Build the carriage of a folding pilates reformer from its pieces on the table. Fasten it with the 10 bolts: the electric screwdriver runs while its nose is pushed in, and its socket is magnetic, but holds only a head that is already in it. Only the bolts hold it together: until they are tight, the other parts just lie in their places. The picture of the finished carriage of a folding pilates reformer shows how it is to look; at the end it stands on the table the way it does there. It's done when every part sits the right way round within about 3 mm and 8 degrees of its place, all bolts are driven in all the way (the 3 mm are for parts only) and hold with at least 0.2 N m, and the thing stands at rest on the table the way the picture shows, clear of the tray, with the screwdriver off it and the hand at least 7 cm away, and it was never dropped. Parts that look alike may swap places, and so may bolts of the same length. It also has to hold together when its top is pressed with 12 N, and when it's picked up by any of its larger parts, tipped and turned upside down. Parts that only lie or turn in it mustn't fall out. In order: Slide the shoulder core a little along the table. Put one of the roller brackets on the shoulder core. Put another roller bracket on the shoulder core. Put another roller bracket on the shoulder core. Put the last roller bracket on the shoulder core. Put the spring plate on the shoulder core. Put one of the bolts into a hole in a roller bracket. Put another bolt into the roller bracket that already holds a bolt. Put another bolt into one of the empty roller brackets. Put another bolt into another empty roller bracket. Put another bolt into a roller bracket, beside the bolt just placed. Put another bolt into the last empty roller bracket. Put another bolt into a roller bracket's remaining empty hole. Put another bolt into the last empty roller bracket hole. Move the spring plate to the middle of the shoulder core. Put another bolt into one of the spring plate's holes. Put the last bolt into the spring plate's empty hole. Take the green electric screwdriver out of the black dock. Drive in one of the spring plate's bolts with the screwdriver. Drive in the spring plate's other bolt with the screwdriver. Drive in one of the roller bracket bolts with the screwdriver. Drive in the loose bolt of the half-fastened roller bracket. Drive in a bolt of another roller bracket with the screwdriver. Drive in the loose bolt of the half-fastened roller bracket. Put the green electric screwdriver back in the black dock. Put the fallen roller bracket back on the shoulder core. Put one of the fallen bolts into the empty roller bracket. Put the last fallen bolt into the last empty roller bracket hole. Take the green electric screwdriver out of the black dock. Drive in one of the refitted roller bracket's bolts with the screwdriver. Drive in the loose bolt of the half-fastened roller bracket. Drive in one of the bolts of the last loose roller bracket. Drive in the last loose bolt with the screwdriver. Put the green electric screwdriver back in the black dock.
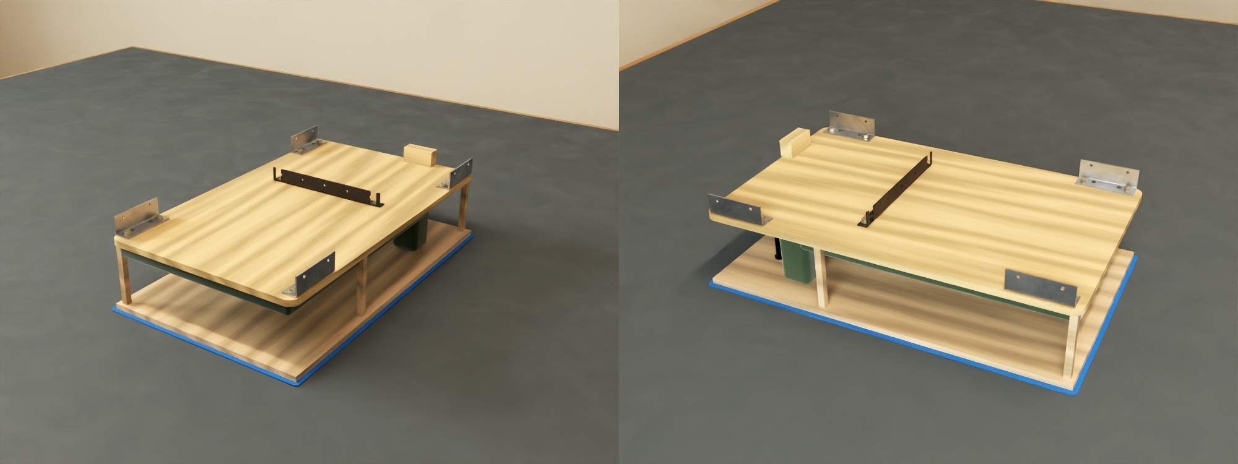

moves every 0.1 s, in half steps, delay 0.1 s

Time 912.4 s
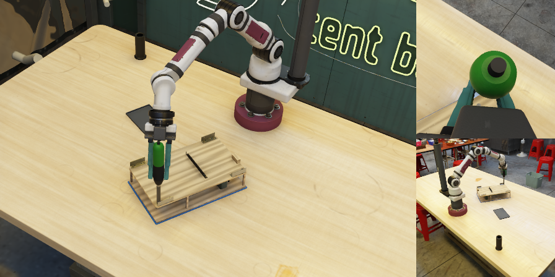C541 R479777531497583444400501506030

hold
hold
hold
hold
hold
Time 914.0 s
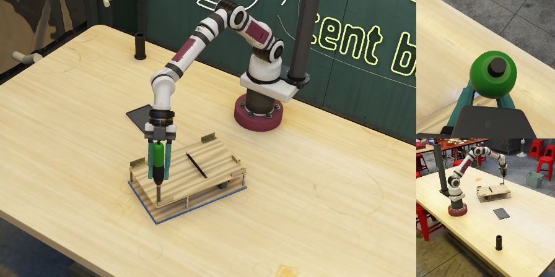C541 R479776531497583444400501506030

hold
R500508500
R500510500
hold
hold
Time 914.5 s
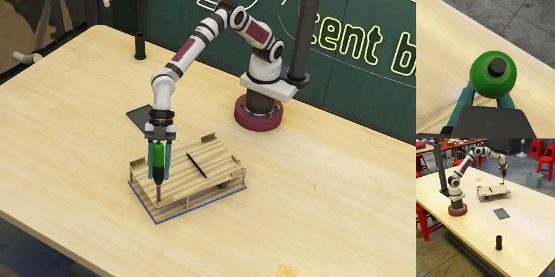C541 R479777531497583444400501505030

hold
hold
hold
hold
hold
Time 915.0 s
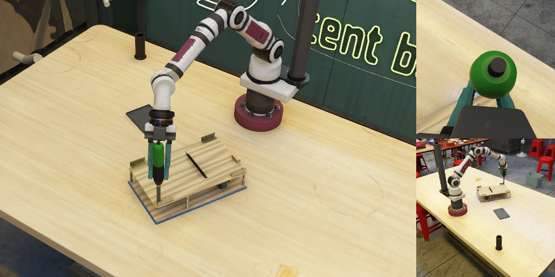C541 R479777531497583444400501506030

hold
hold
hold
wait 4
R500502500
R500498500
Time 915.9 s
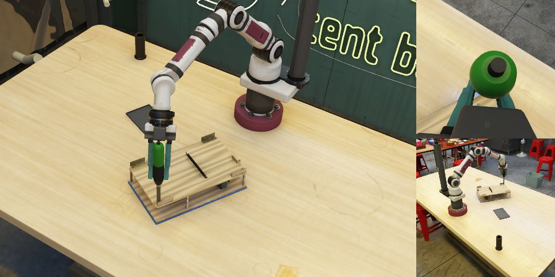C541 R479777531497583444400501506030

R500494500
R500492500
R500490500
R500488500
hold
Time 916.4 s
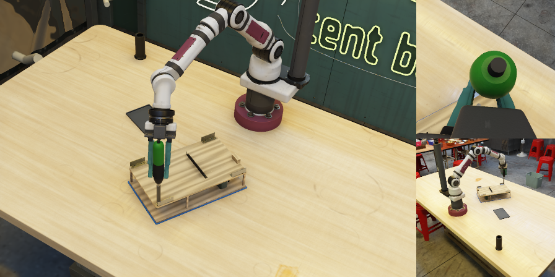C541 R479775531497583444400500506030

hold
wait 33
R504494501500498500500
R513482507500492500500
R521474512500484500500
R532480518502478501500
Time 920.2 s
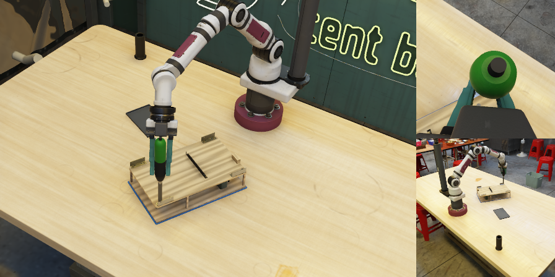C541 R481773531499583444400500502030

R535494521503476499500
R528500516501484498500
R516504510501492498500
R508502503
hold
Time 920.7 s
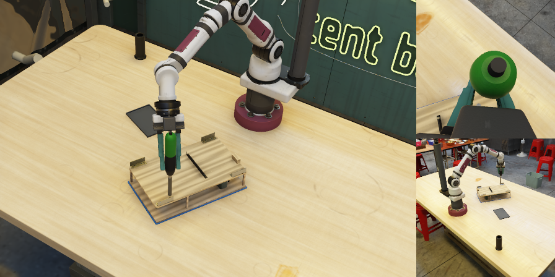C541 R487771535507583445401501489030

hold
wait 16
R499500504496498499500
R495502507494498498500
R492502510493498495500
R492504510494498494500
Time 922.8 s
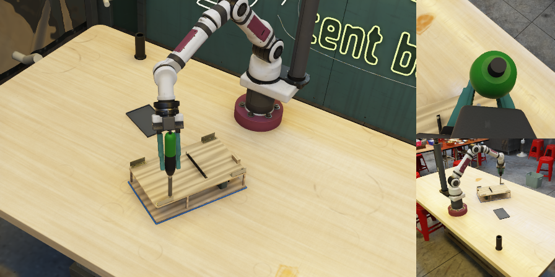C541 R487772536509582443401502487030

R495506509493498495500
R499508504
R500506500500500500500
R500506500
hold
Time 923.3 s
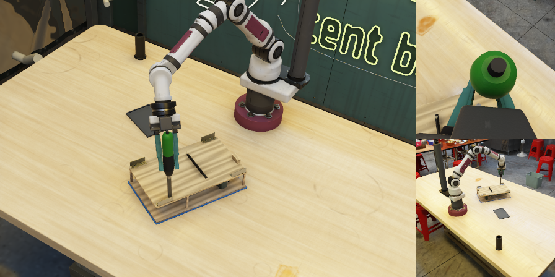C541 R486774537512580441401504486030

hold
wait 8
R500498500500502500500
R503498499499508502500
R503498497501512503500
hold
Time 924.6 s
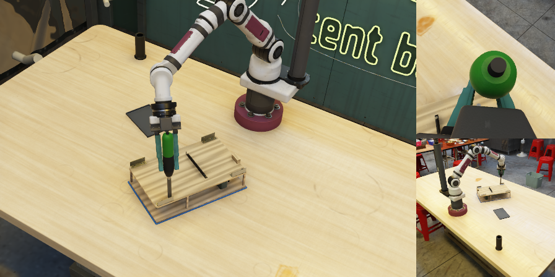C541 R486774537510580440401503488030

hold
hold
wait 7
R500498500500496500500
R500498500501488498500
R500498500501488498500
